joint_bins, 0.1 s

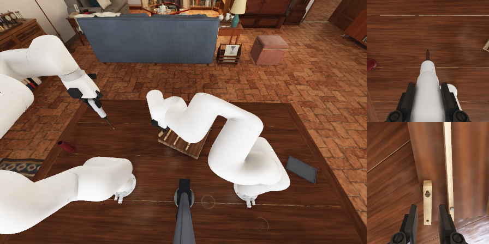R joints -80 -40 127 100 36 58 -113, 372 148 100, 0 0 -100, -54 -84 0, 28. L joints 2 -35 -17 129 -9 85 -11, 349 440 337, 0 0 -100, 0 -100 0, 34. Camera -87 2 799, 59 2 -81, 3 -100 0

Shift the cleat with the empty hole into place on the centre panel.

127 126 129 129 130 126 127 80 128 128 128 128 128 128 128 0
